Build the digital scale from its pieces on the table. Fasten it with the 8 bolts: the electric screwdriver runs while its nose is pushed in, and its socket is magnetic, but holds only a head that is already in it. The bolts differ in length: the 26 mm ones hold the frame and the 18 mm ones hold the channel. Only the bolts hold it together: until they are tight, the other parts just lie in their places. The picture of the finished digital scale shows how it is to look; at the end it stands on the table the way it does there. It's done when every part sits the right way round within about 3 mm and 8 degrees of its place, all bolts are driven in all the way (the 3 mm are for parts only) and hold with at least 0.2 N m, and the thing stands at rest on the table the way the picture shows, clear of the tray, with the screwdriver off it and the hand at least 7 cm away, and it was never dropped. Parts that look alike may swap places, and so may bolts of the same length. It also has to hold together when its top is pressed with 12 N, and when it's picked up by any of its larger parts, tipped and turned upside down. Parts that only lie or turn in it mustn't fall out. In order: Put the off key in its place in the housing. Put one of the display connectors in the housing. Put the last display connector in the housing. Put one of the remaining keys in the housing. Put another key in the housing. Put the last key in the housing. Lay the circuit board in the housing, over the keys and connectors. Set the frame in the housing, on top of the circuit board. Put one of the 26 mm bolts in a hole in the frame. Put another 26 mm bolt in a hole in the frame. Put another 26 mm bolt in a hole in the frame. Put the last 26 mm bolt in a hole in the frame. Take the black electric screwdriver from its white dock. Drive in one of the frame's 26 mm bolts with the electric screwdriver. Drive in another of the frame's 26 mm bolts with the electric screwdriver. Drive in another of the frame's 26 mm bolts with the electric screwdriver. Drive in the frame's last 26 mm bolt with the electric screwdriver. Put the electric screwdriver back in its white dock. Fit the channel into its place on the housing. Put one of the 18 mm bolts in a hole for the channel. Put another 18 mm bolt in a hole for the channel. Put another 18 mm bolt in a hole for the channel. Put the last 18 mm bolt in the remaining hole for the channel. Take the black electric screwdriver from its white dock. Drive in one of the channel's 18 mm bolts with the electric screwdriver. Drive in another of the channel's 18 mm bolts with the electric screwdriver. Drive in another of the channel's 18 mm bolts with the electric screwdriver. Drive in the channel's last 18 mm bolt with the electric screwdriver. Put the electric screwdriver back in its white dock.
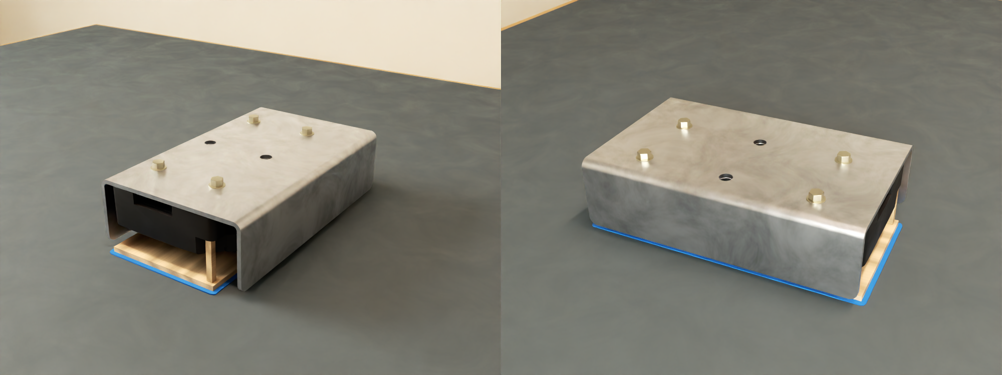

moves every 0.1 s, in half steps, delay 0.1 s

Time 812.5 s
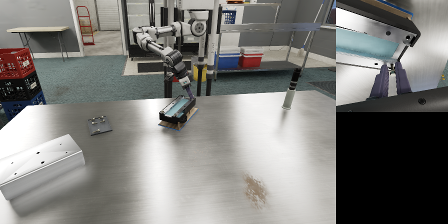C528 R531613498542591504491500600013e459544571

hold
hold
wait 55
R500500500500498500515
R500500500500498500508
R500500500500500500500
